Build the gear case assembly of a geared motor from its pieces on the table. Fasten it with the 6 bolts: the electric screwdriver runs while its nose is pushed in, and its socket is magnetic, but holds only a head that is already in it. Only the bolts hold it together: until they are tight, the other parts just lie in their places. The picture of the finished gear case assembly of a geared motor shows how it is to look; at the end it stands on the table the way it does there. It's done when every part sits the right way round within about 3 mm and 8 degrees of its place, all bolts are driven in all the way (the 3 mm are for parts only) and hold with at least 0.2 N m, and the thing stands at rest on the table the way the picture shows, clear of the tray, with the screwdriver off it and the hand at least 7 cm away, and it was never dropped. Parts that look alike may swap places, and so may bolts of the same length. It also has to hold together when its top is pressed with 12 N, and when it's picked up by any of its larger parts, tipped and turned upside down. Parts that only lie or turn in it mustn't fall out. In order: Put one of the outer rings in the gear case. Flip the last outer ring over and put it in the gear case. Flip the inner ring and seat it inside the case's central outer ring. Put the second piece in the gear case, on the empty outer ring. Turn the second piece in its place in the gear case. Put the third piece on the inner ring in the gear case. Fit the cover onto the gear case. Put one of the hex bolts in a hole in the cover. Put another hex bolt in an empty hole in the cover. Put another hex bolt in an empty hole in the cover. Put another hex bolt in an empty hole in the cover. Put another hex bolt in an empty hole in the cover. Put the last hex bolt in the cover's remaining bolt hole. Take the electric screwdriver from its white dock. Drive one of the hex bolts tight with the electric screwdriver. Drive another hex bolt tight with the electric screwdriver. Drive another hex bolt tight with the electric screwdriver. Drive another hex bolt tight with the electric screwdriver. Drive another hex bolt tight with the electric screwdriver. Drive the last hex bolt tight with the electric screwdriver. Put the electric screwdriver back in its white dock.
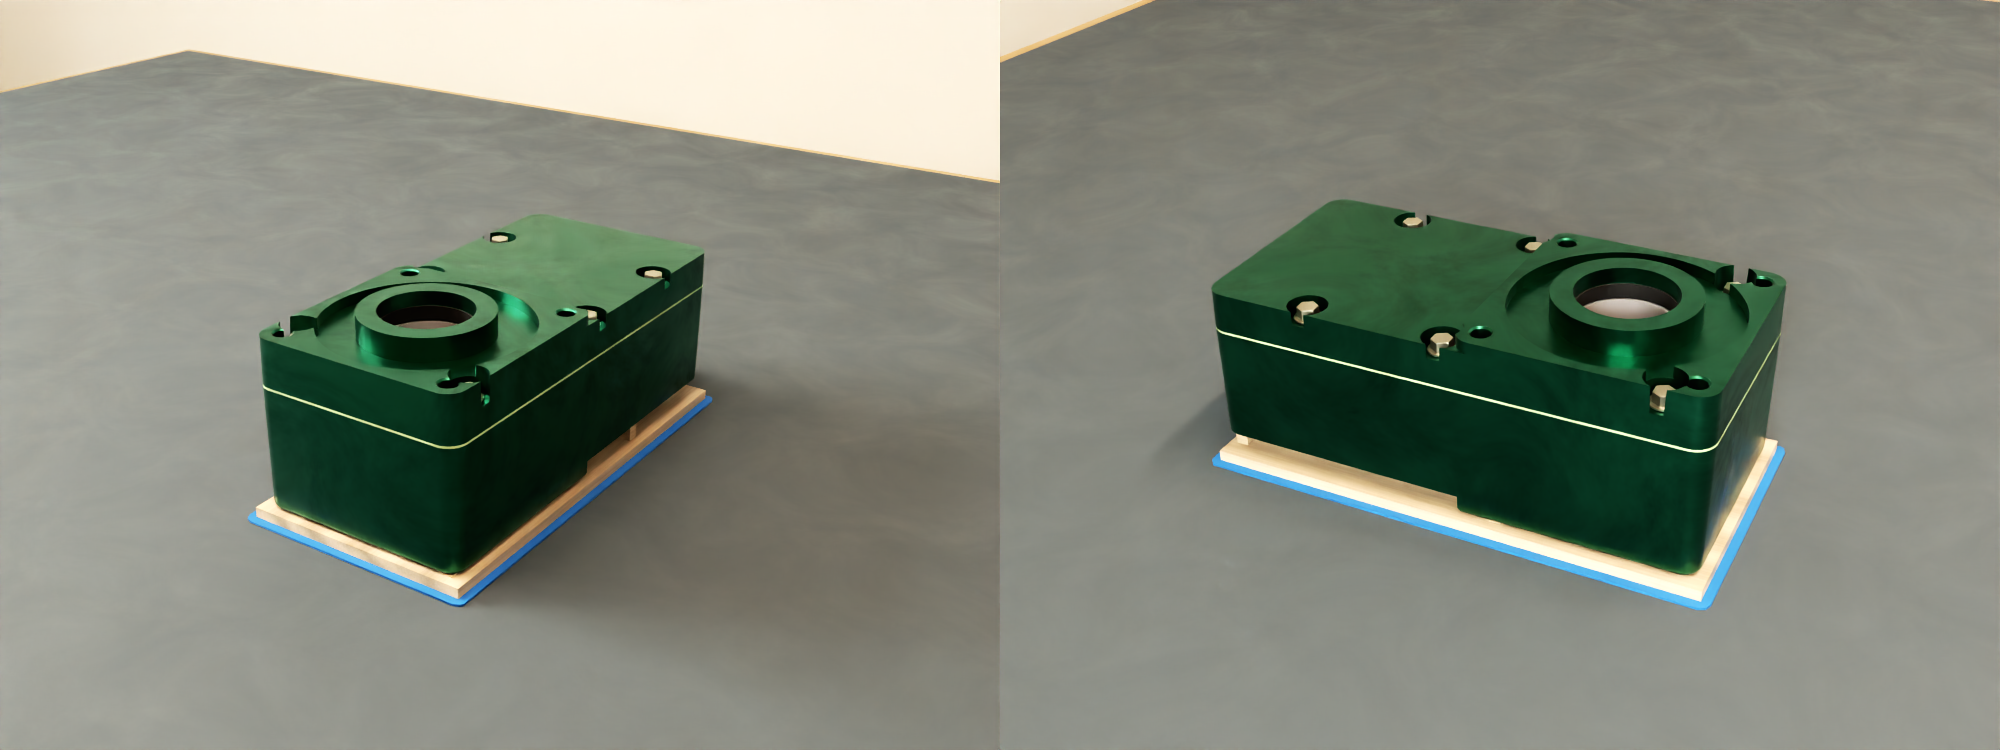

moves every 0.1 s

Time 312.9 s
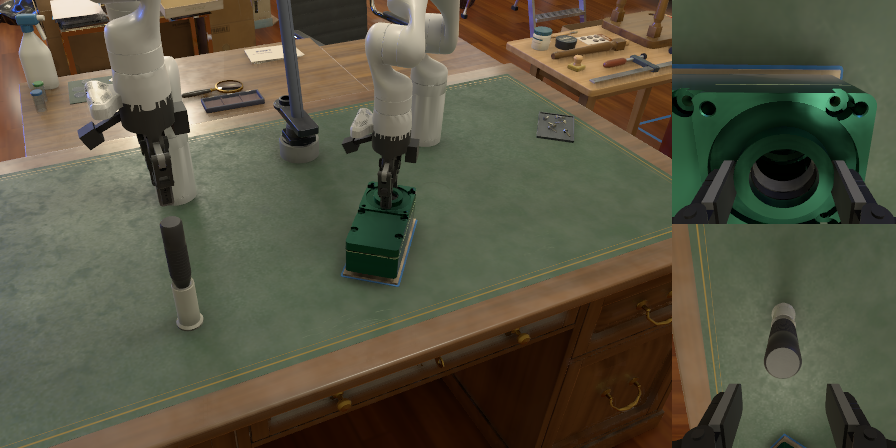C537 R435635454499600500460500591054e413535527 L529684521502600501525499597059e550546569

L500502499
L500502499
hold
L500503500
L500504500
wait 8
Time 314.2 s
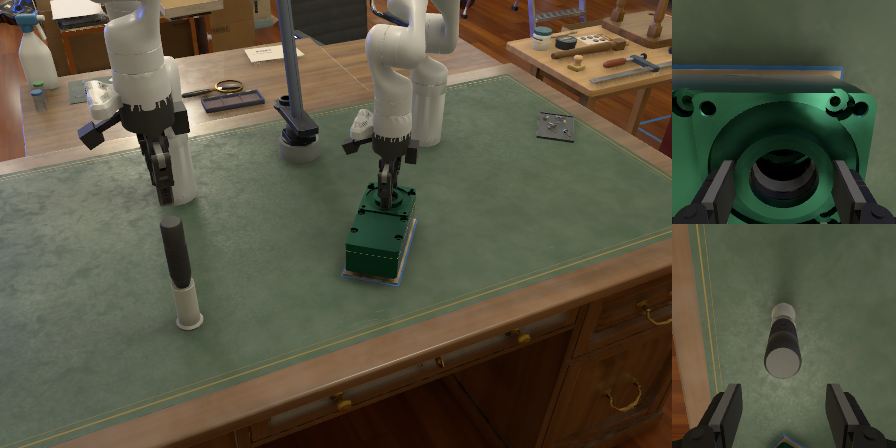C537 R435635454499600500460500591054e413535527 L529685521502600501525499597059e550547569

hold
hold
hold
hold
hold
L500504500501500500500
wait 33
L500506500501500500514
L500506500501500500510
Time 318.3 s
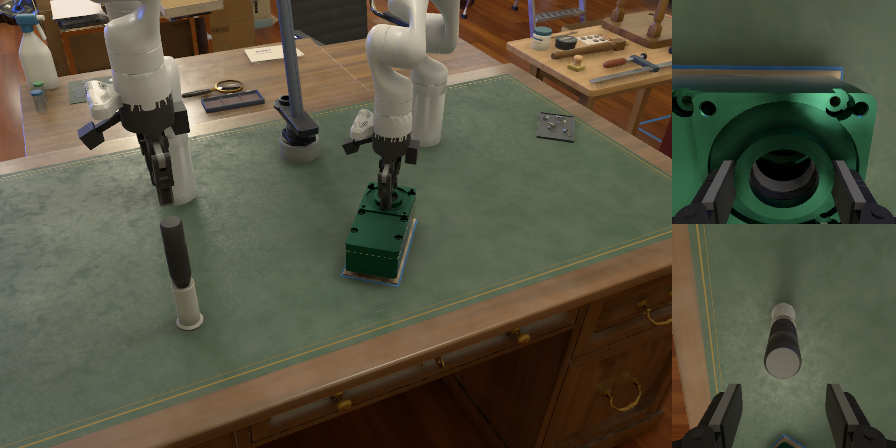C537 R435635454499600500460500591054e413535527 L529685521501600501525499597059e550547569

hold
L500503500
L500501499
L500496500
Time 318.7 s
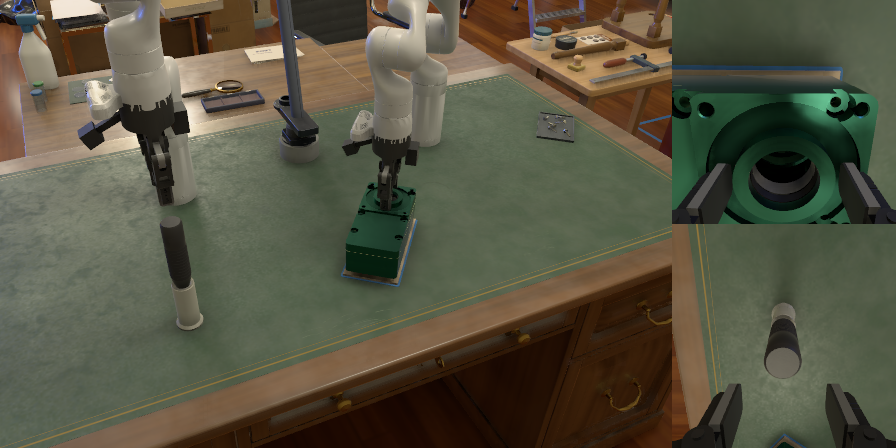C537 R435635454499600500460500591054e413535527 L529685521501600502525497597069e550547568

L502487501500499500497
L507474504500497500500
L517470509500493500494
L532480515500487500500
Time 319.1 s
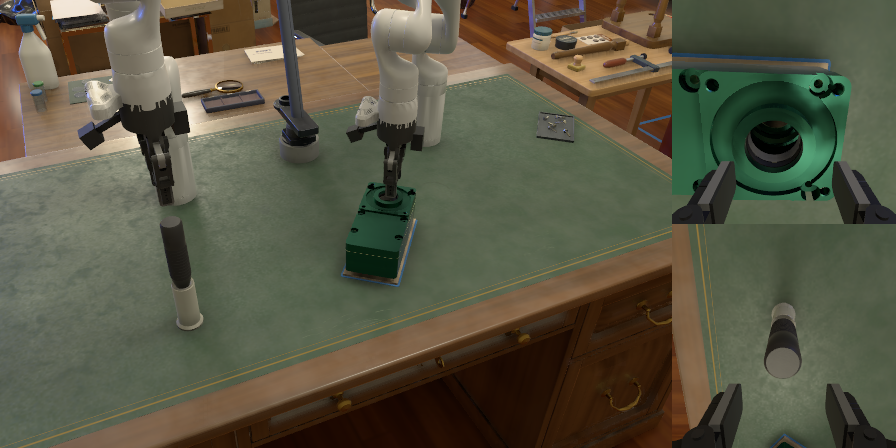C537 R435635454499600500460500591054e413535527 L533676523501600502520498598061e553543575

L545492521500482499494e513487526
L549498523500480499500
L549497524499480500494
L549499524499480500500
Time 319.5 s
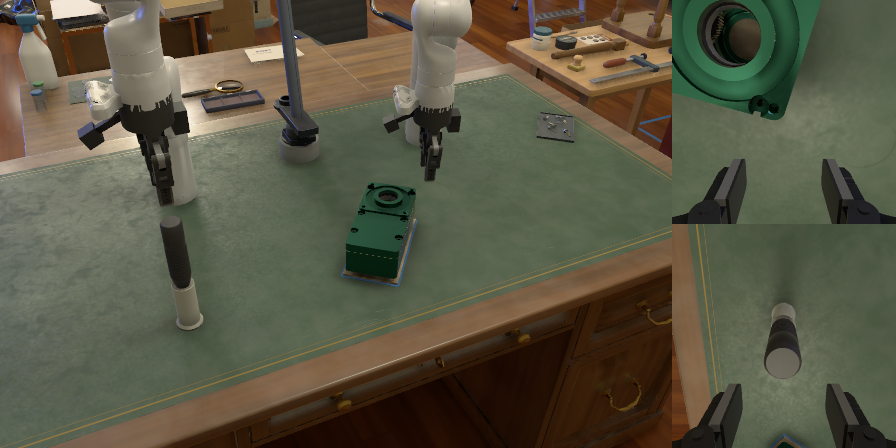C537 R435635454499600500460500591054e413535527 L552674532501600502492498600048e559538586

L548500524500480500494
L547501523500480500500
L547500524500480499495
L547500526500480499500
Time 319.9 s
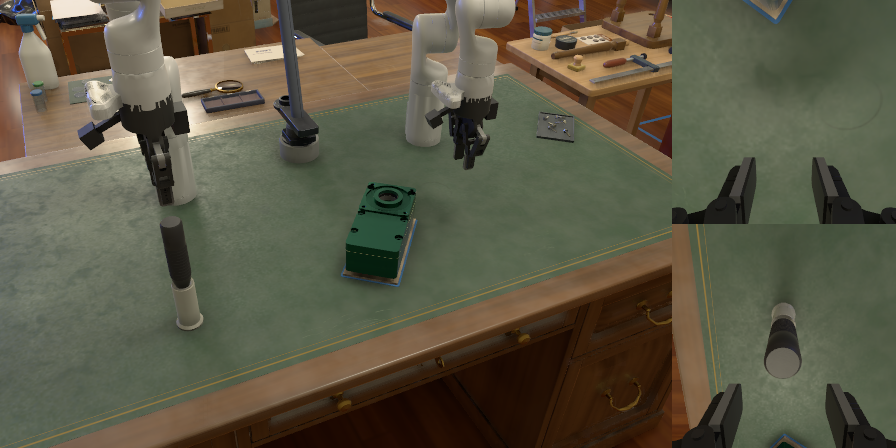C537 R435635454499600500460500591054e412535527 L572674542501600501464499593036e565535593

L547501528500479499496
L546500530499479499500
L544499532499479500496
L542499534500479500500
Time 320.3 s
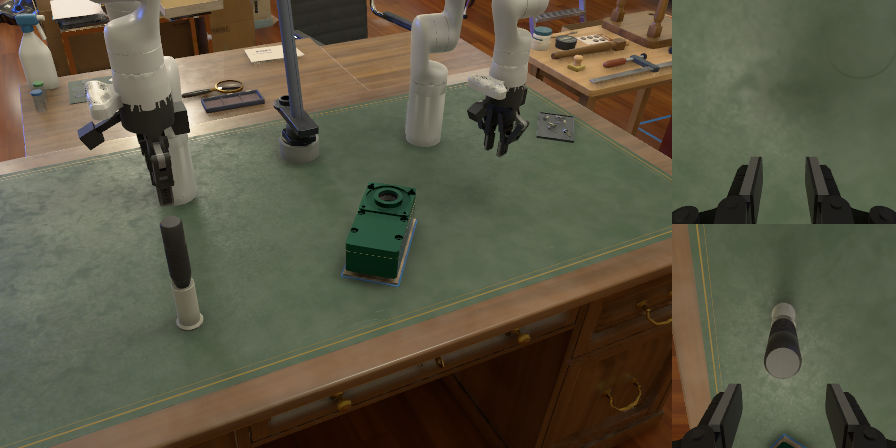C537 R435635454499600500460500591054e412535527 L592674555501600501437500578029e569534600

L541499535500479499497
L539499538500479499500
L538499540500479499497
L536500541500479500500
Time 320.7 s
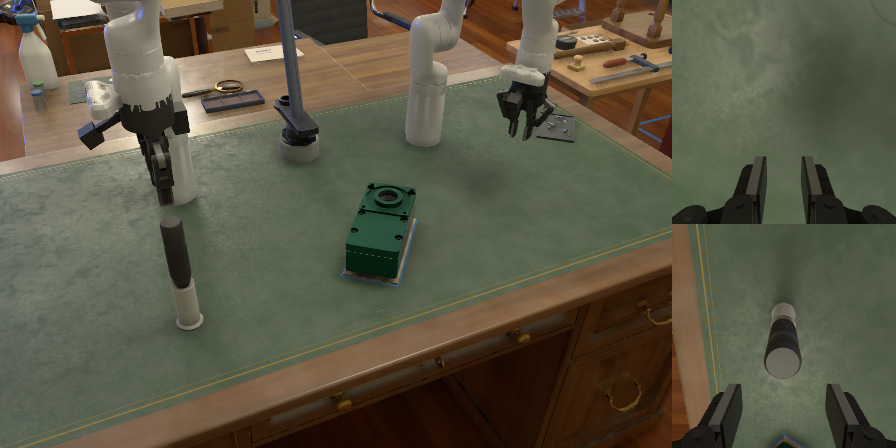C537 R435635454499600500460500591054e412535527 L608674571501600501416500555023e571533605

L536499541500479500500e506500504
L534499542500479500500
L533500542500480499500
L532500543501480499500
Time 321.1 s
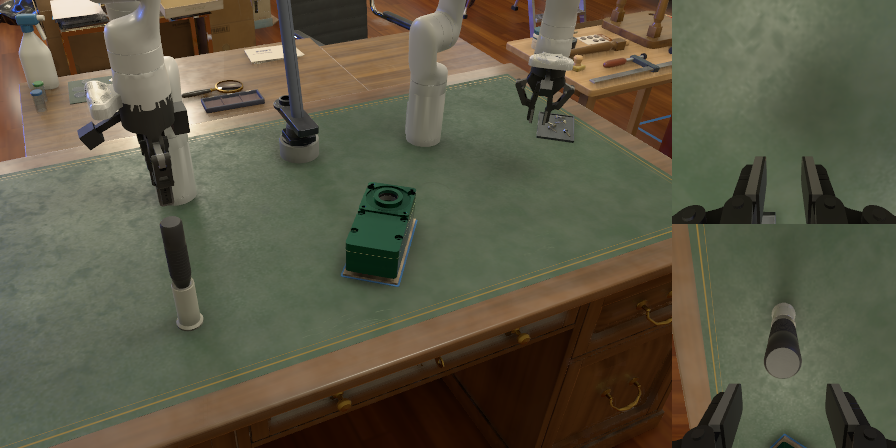C537 R435635454499600500460500591054e412535527 L623674589501600500404501527023e575533607

L530500544501479500497
L528500545500479500500
L527500546500480500500
L527500547500480499500
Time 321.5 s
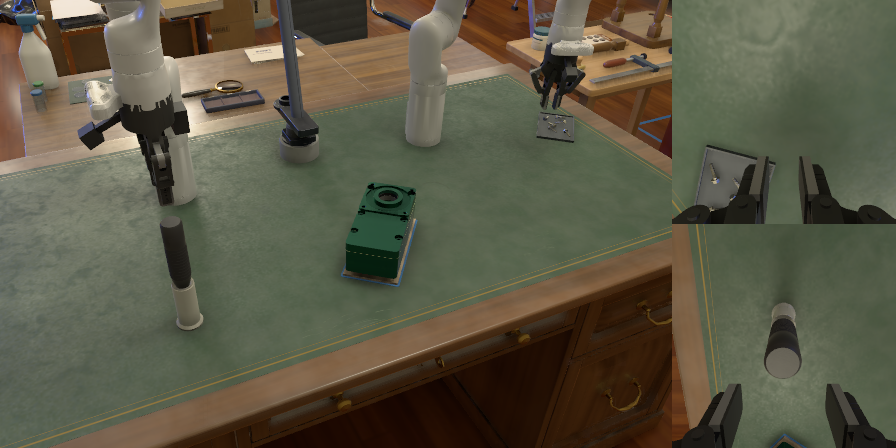C537 R435635454499600500460500591054e412535527 L635673608500600500400500497020e582535608

L526500547500480500500
L526500547500480500500
L525500545500481500500
L523500541500482500500
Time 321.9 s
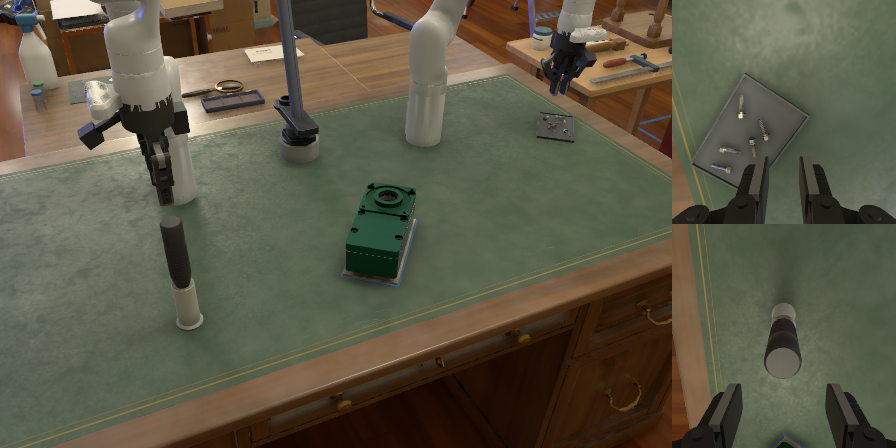C537 R435635454499600500460500591054e412535527 L646673628500600500405500468020e593537609

L519500534500485500500e524509500
L514500524501490500500
L508500514501495500500
L503499506
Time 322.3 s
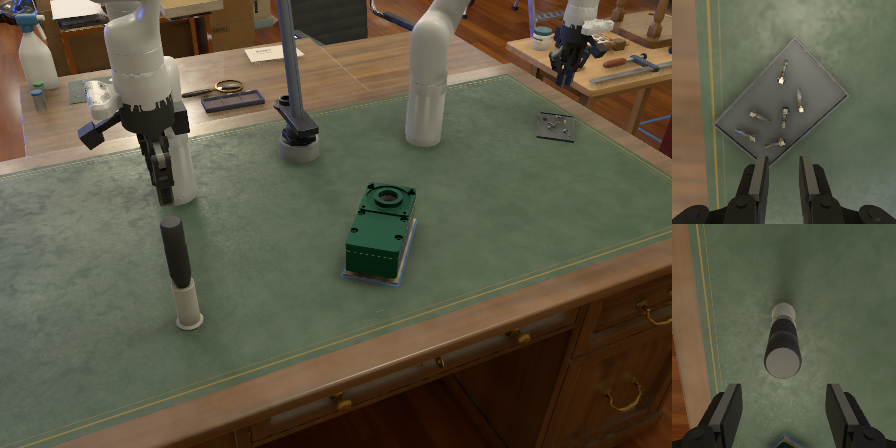C537 R435635454499600500460500591054e412535527 L652673639500600500412500453020e602540610

L501499502500499499500
hold
hold
L500500499
hold
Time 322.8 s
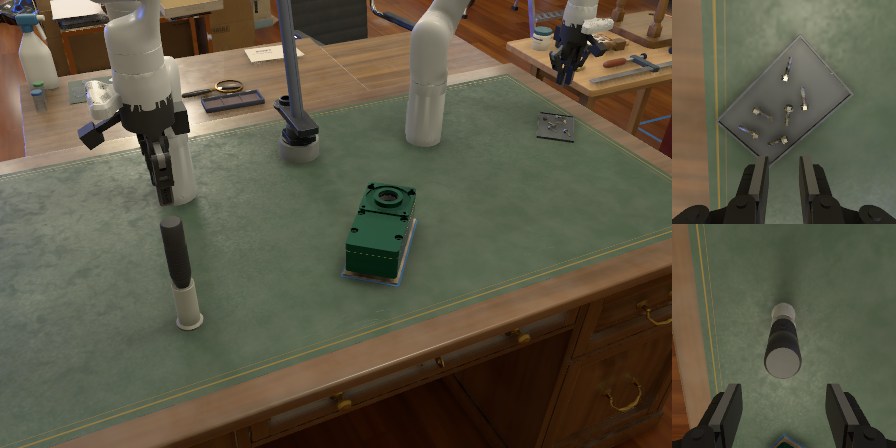C537 R435635454499600500460500591054e413535527 L652673640501600500412501452020e601540610

hold
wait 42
L500501500500497500500
L501502499499492500500
L501504498499483500500
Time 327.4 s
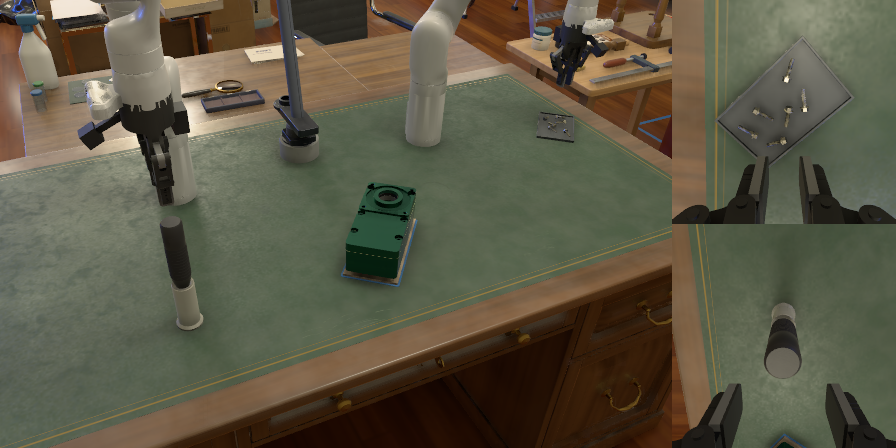C537 R435635454499600500460500591054e413535527 L652674639501600500415500448020e602541610

L501505498499475500503
L501506497498470501503
L501507497497467501503
L502507496498465500495
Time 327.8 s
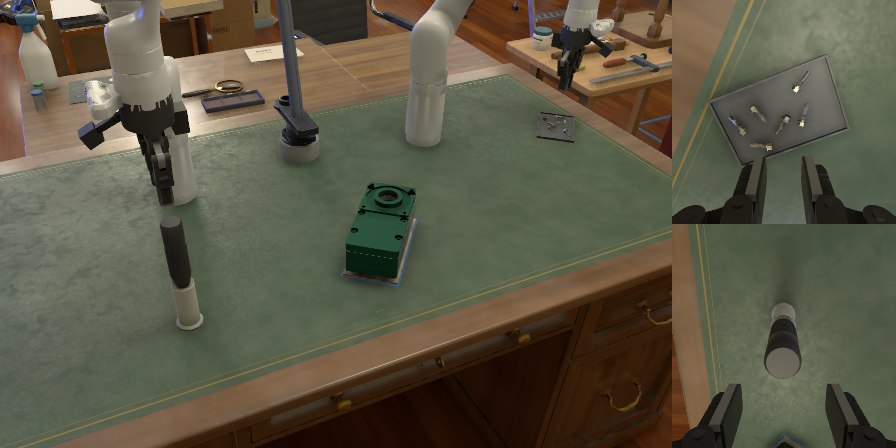C537 R435635454499600500460500591054e413535527 L653676638500600497443498418023e605543607

L502508496498465501500
L502507497498466501500
L502508498498466501500e513510487
L502507496497466501500
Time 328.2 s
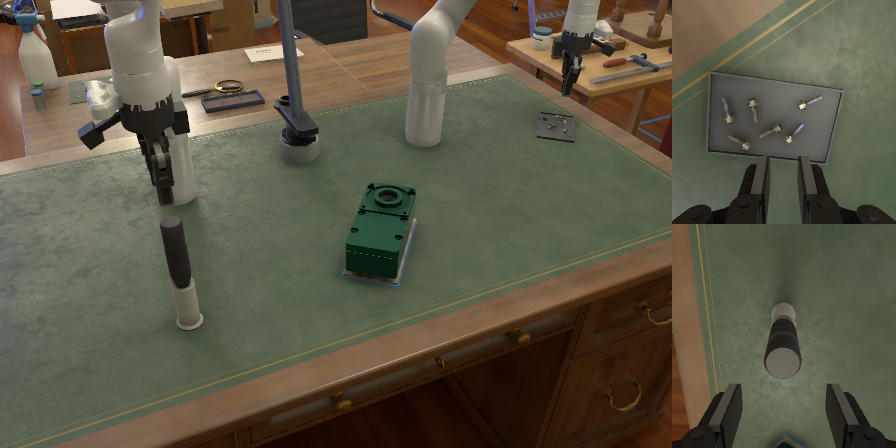C537 R435635454499600499460500591054e413535527 L653679637501600495491495401018e610546602

L502507497497466502500
L502507497497466502503
L502508496498467503503
L502507497498467503503
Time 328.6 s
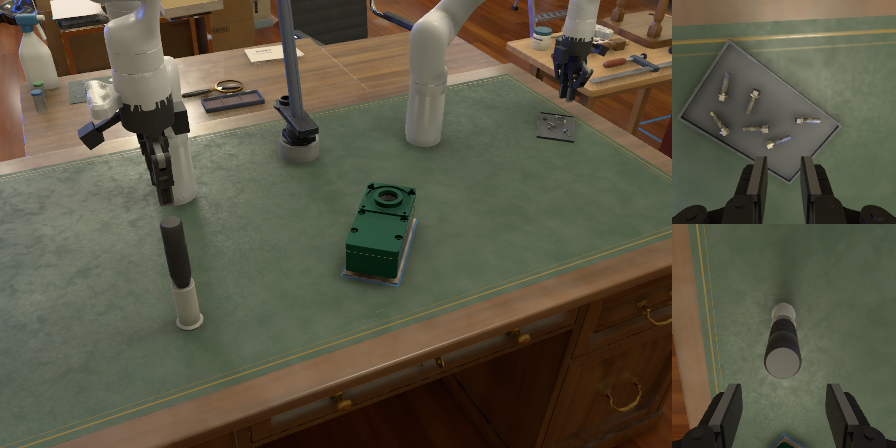C537 R435635454499600499460500591054e413535527 L654682635501600491541492409021e615550597

L502507497497467503496e513512488
L502507497497467503500
L502507495497468503495
L502507496498468503500
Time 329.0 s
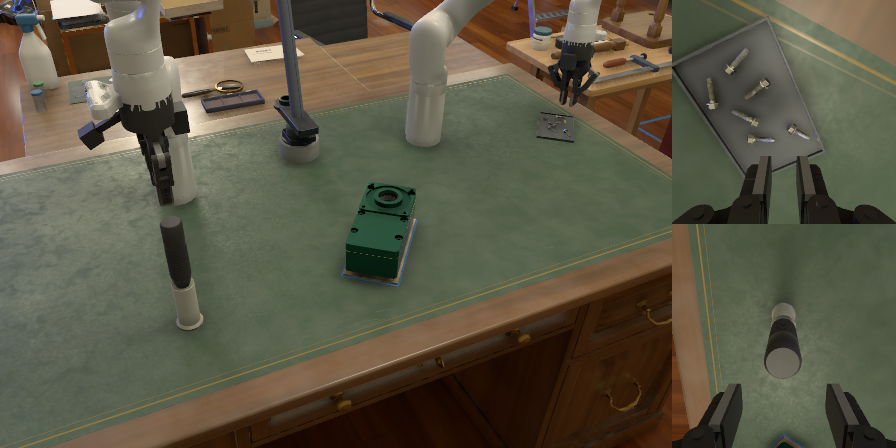C537 R435635454499600499460500591054e413535527 L655685634502599488579491439016e620555593

L501508497498469504500
L501507497497469504500
L502507498497469504500
L502506498497470504500e512514492
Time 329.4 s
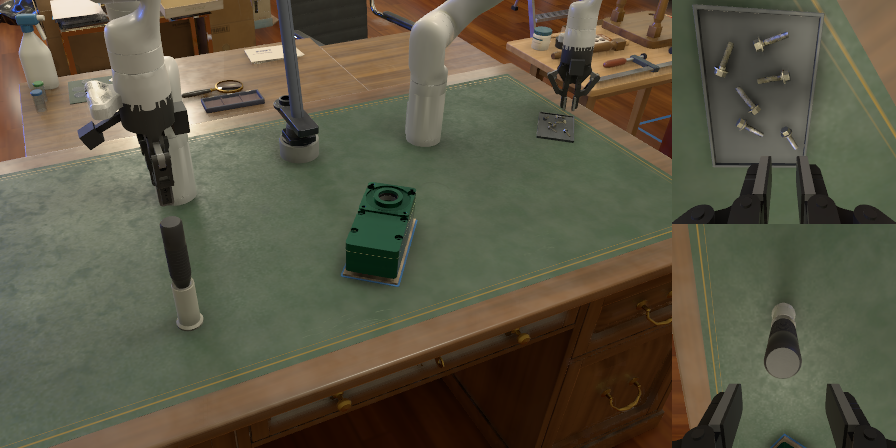C537 R435635454499600500460500591054e413535527 L656688633502599486598495482016e625560589

L502506497497472504503
L501504498498478503500
L501503499499486503500
L501502499499493502495
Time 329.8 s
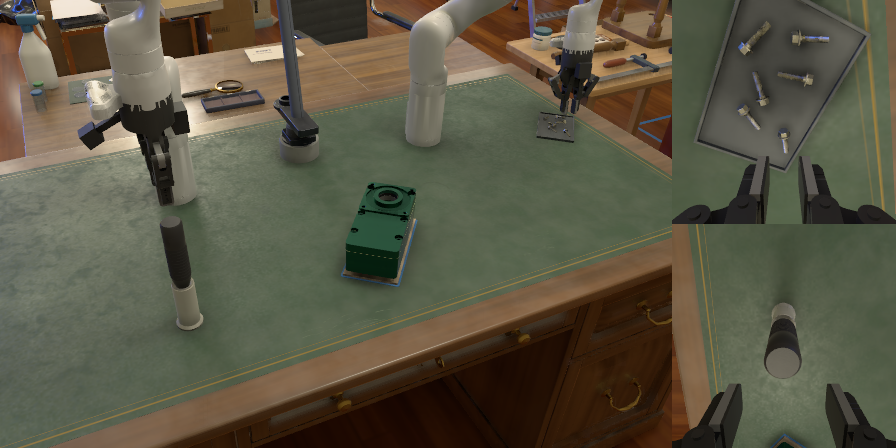C537 R435635454499600500460500591054e413535527 L656690632502599484599500514019e628565587

hold
hold
hold
hold
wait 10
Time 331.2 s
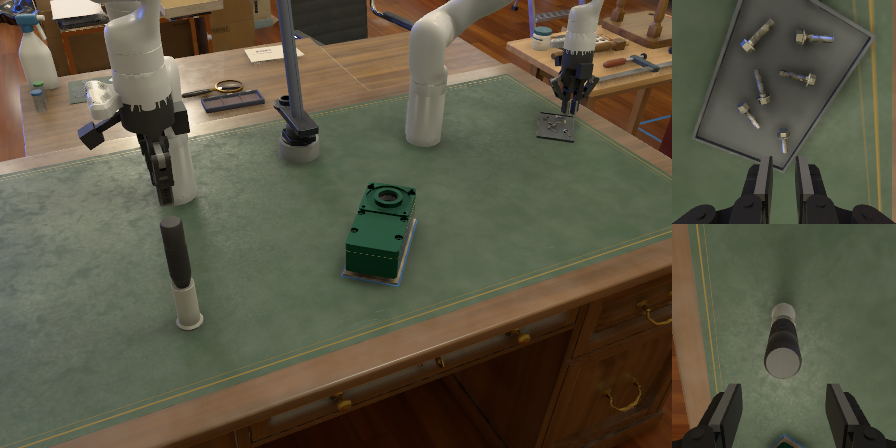C537 R435635454499600500460500591054e413535527 L656690632502599483599501516015e629565587

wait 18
L500501500500499500500
L499505501500498500500
L499511502500497500500
L499520504500496500500
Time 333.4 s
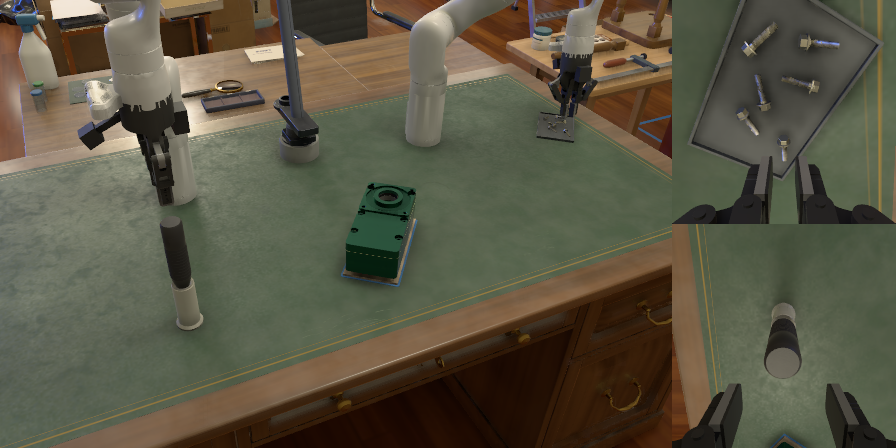C537 R435635454499600500460500591054e413535527 L656694632503599483598501520015e630567587

L499526504500495499500
L498523503
L499515501
L501509501
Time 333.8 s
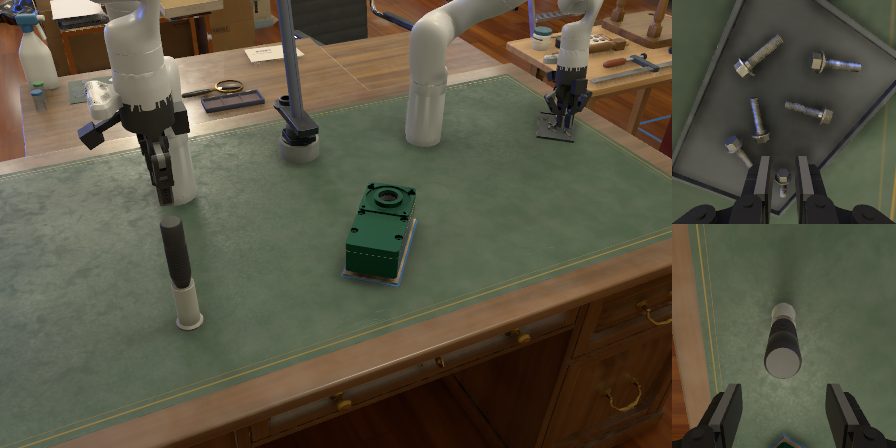C537 R435635454499600500460500591054e412535527 L656702633504599483597500523015e636572589

L501506501e505507498
L501502500500500500500
L500501500
hold
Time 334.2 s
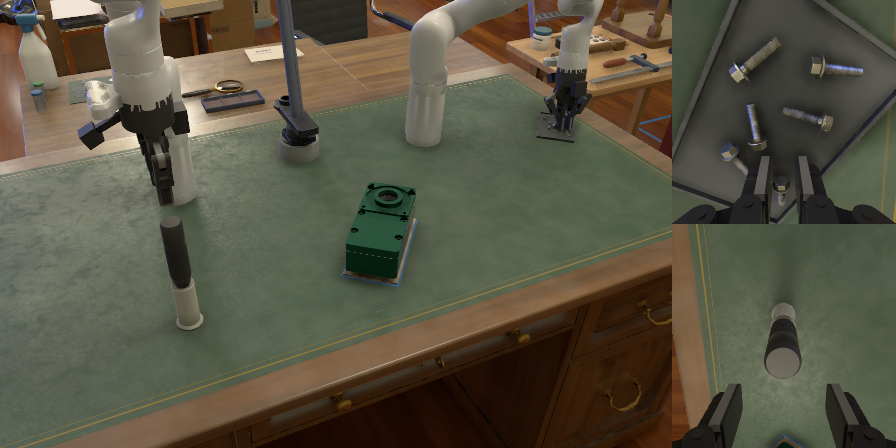C537 R435635454499600500460500591054e413535527 L656703633504599483597500523015e637574588

L500500500500500500485
hold
hold
L500500500
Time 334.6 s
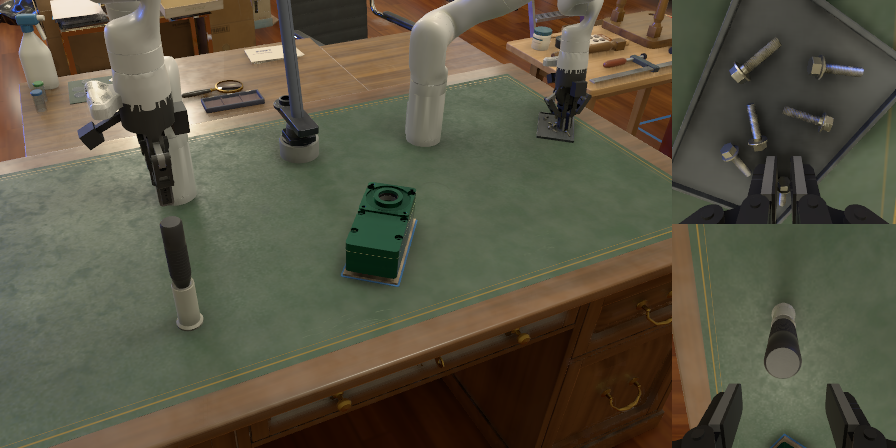C537 R435635454499600500460500591054e413535527 L656703633504599483597500523008e637574588

hold
hold
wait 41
L500497500
L500492500
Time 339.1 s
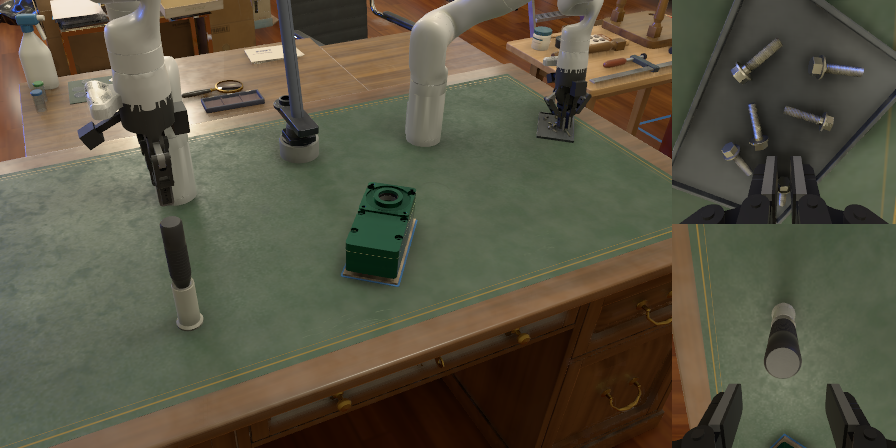C537 R435635454499600500460500591054e413535527 L656702633504599483597500523008e637573588

L499485497500504500500
L494480490501511501500
L488480481501520503500
L482485472501530504500
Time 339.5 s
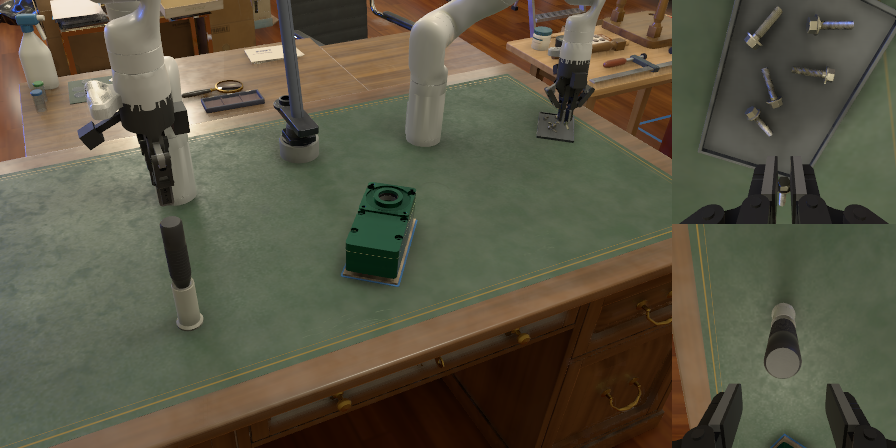C537 R435635454499600500460500591054e413535527 L653695628499599484600502503008e630567586

L479489466500538504500
L476490460498541505500e473488480
L475490458497542505500
L473491455495542505500
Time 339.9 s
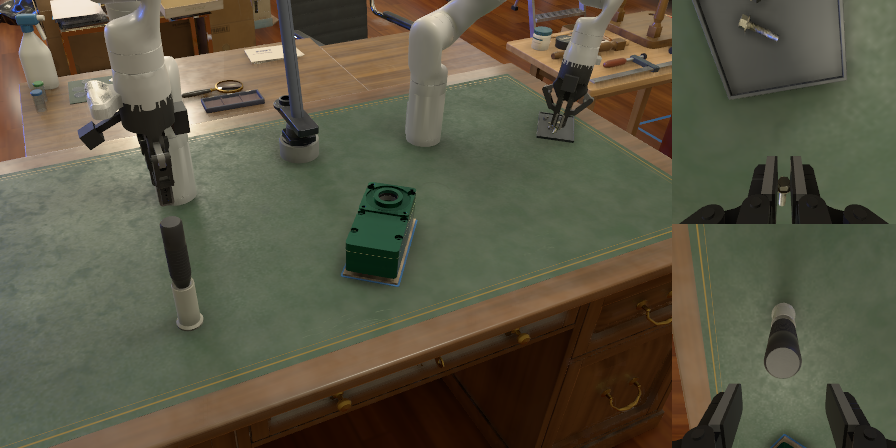C537 R435635454499600500460500591054e413535527 L643690611484598486583506445008e618561578

L473491454494542505500
L472491453492541506500
L470492453490540507500e480493491
L467494454489538506500
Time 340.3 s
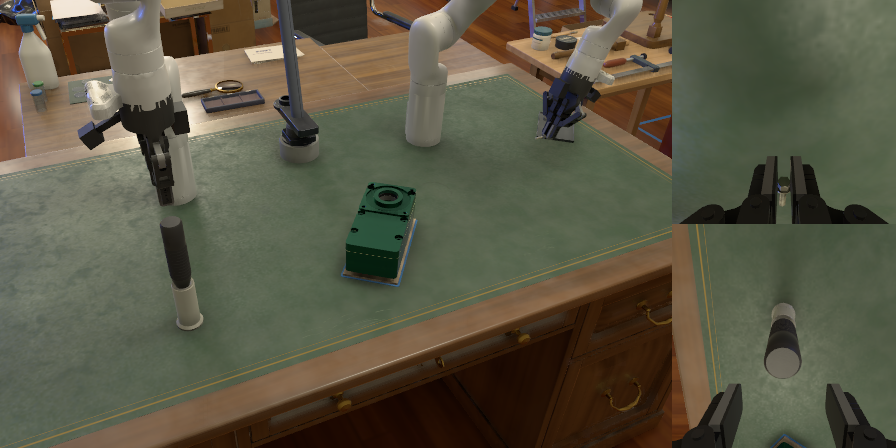C537 R435635454499600500460500591054e413535527 L630687592468594489537502407008e608556574

L466495454488537506500
L466496455487536506500
L466496456486535507500
L465496455484533507500
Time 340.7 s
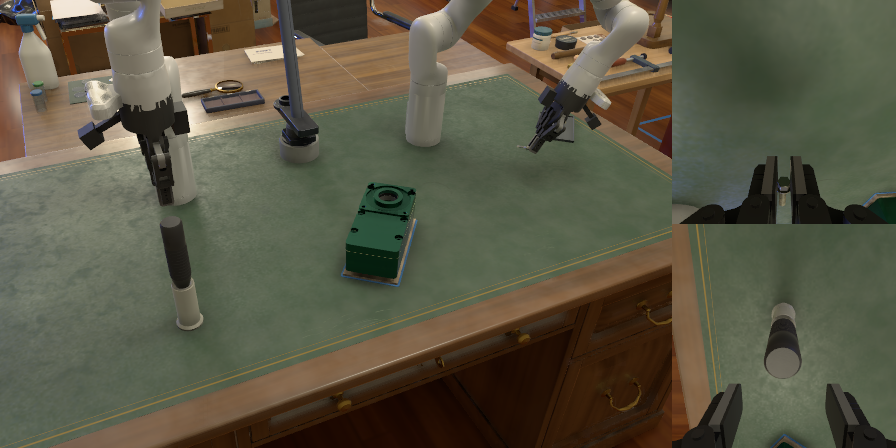C537 R435635454499600500460500591054e413535527 L616685572455589492486484402008e602554572

L463496455483532507500e494501493
L463496456482531507500
L462495458482531507500
L463495458480530507500
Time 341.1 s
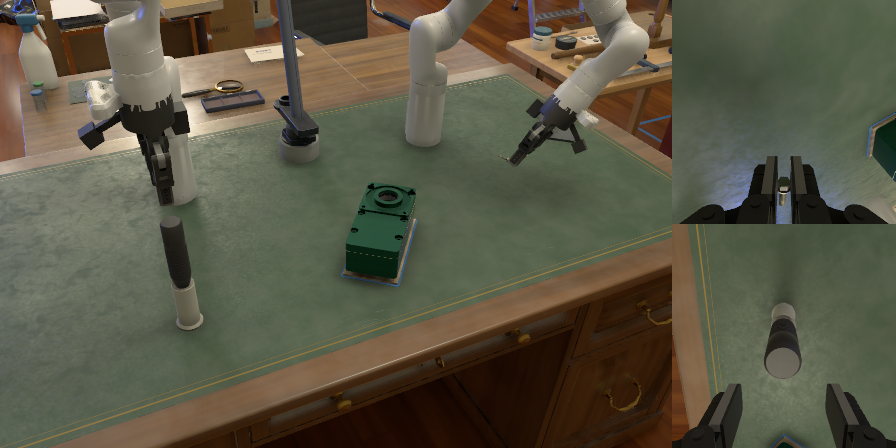C537 R435635454499600500460500591054e413535527 L600683554443582494447458426008e599555569

L461494459479529508500
L462493461478528508500
L461492462477528508500e501507491
L459492462476527508500
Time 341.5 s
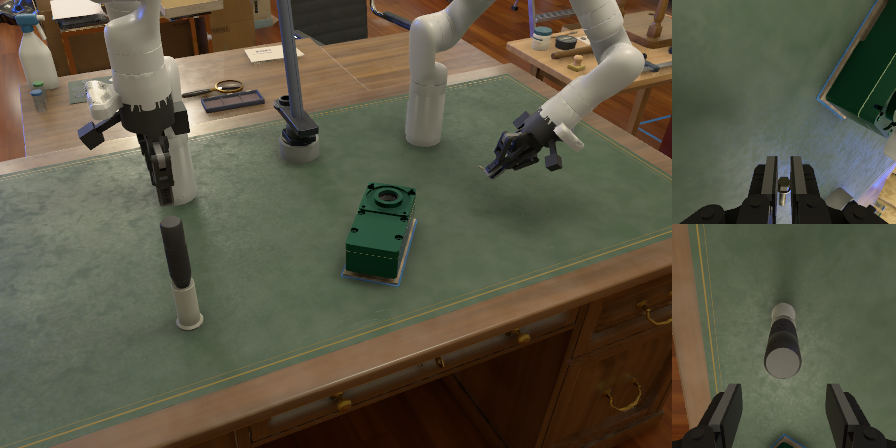C537 R435635454499600500460500591054e413535527 L584680537432574496430434471008e599557566

L458493463475526509500
L460492466474525509500
L462492469474524509500
L463491471473523509500
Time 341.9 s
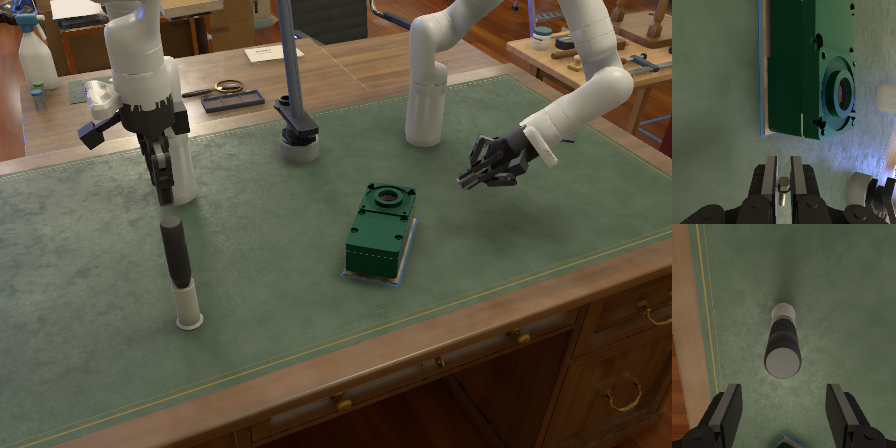C537 R435635454499600500460500591054e413535527 L567677523423563498438425524008e601561562

L464492473473521509500e506513489
L466492474474519509500
L467494475474518509500
L469494477474517509500
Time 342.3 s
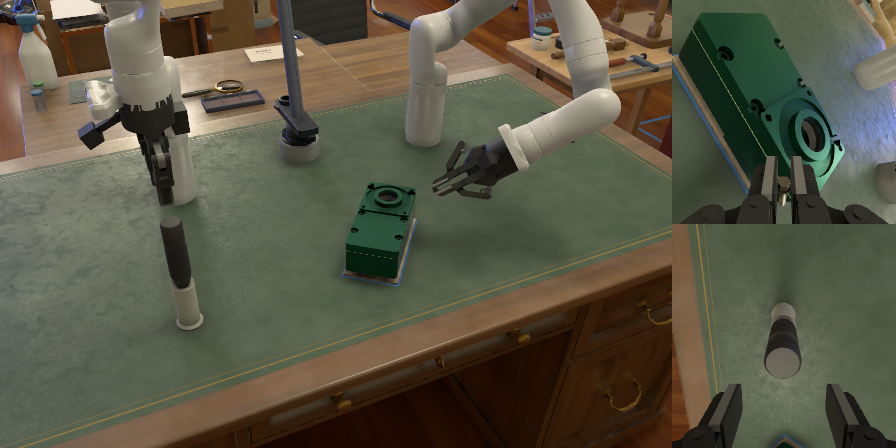C537 R435635454499600500460500591054e413535527 L552674512415552500461437567008e604567557

L471495479473516508500
L473496480473515508500
L474497480474514509500
L474497480474513509500
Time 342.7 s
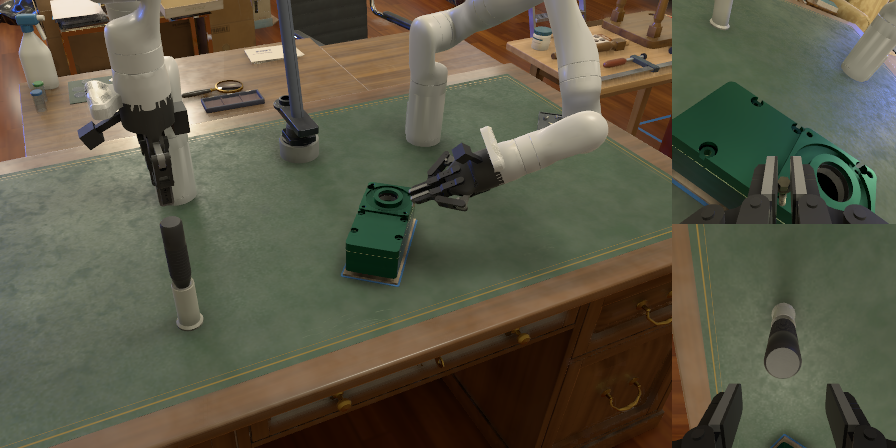C537 R435635454499600500460500591054e413535527 L540672503409542501485466593008e608576552

L475497482474511508500
L478498484476509508500
L483499487481507506500e503517490
L489500491487505504500
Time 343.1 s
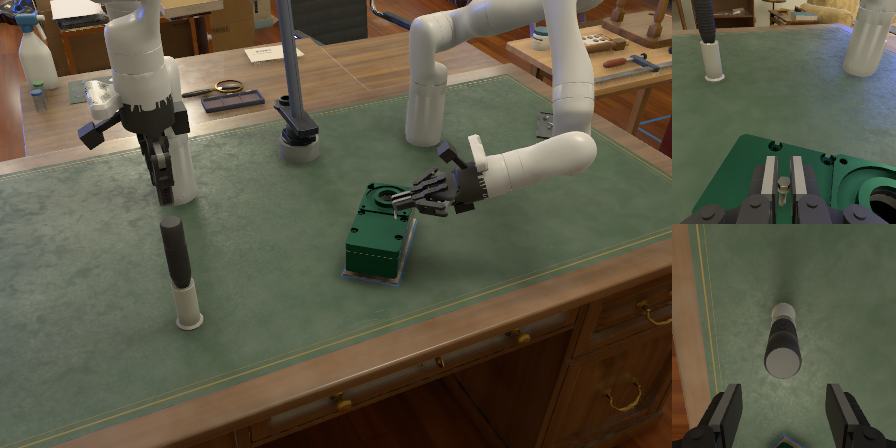C537 R435635454499600500460500591054e413535527 L531671497406533501500496600008e611584547

L493499495493503503500
L498501498497501501500
hold
hold
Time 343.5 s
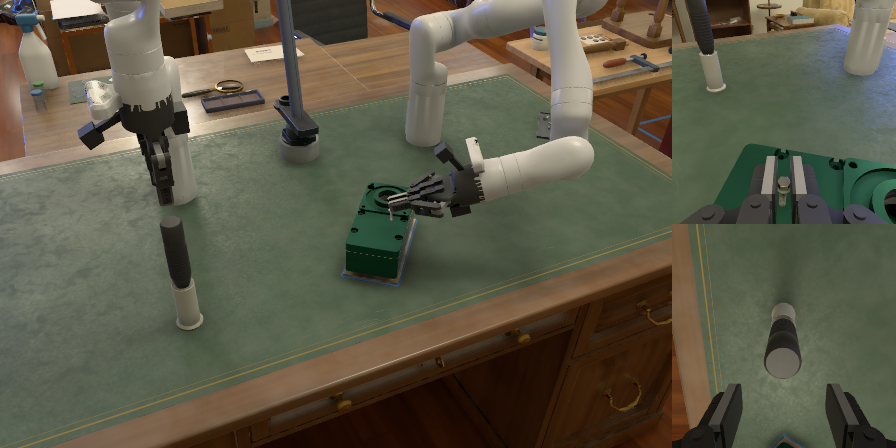C537 R435635454499600500460500591054e412535527 L530671496405532502502500600008e611586546

hold
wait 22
L498500499
L493500499
L483500500502500500500
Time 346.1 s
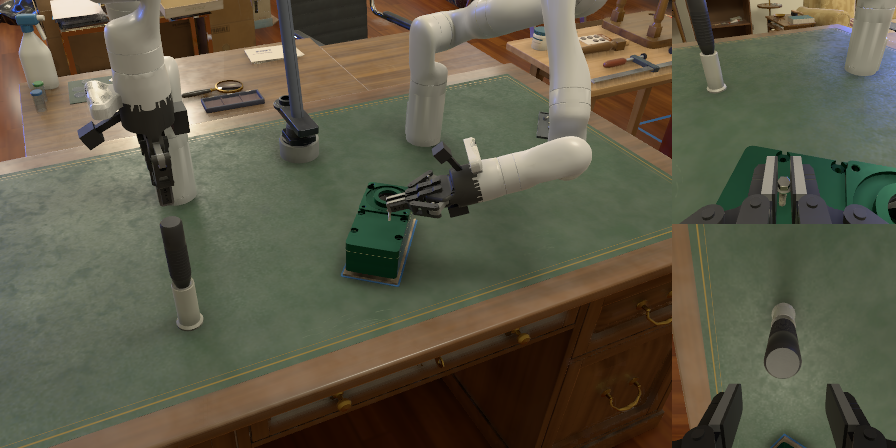C537 R435635454499600500460500591054e412535527 L528671495405532502502500600008e610586546

L471501501503500501500
L463503501503500501500
L465507500503500500500
L474509500502500500500
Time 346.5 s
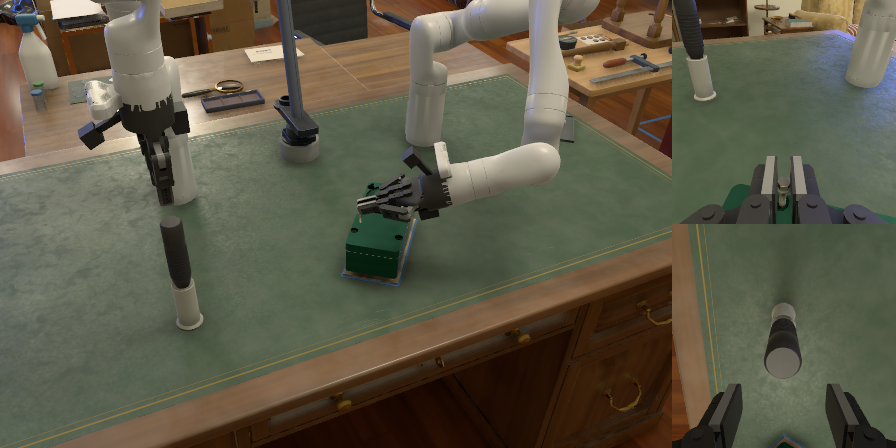C537 R435635454499600500460500591054e413535527 L514673496405531504503495600008e605587541

L488511499
L498512499
L501511499
L501508499
